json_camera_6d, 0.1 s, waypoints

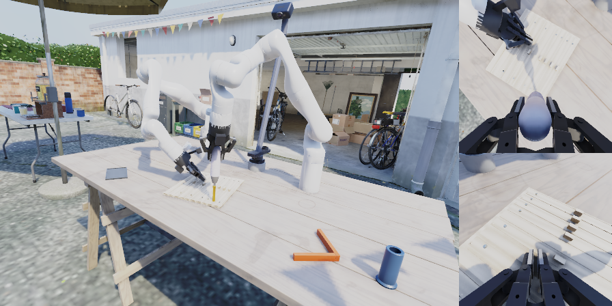R -134 112 1148, 67 69 27, 18 20 -96, 6. L -51 8 920, -13 80 59, 98 2 20, 36. Camera 466, 6 -96 -27
{"right": {"position": [-0.134, 0.112, 1.148], "rotation": [0.720, -0.694, -0.005, 0.185, 0.199, -0.962], "gripper": 0.006}, "left": {"position": [-0.051, 0.008, 0.920], "rotation": [-0.151, -0.600, 0.786, 0.980, 0.016, 0.201], "gripper": 0.036}}

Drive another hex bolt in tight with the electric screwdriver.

{"right": {"position": [-0.134, 0.118, 1.150], "rotation": [0.725, -0.689, -0.002, 0.182, 0.195, -0.964], "gripper": 0.008}, "left": {"position": [-0.051, 0.002, 0.919], "rotation": [-0.162, -0.589, 0.791, 0.979, 0.008, 0.206], "gripper": 0.000}}
